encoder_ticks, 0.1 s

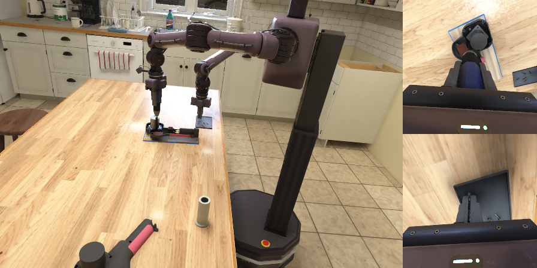R joints 70 21 -105 76 -64 -13 47, 467 -88 19, -1 0 -100, -99 -14 1, 2. L joints 93 26 -109 62 -78 12 -59, 587 215 191, -6 1 -100, -8 -100 0, 32. Torso joints 792. Base. Camera -20 1324 725, 27 -83 -48, -93 -36 9
2843,2286,855,2916,1319,1903,2579,2,3109,2343,805,2753,1157,2188,1382,32,792,0,0,2048

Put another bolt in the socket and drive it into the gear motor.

2868,2326,859,2979,1336,1913,2521,0,3150,2349,763,2789,1167,2225,1405,0,793,0,0,2048
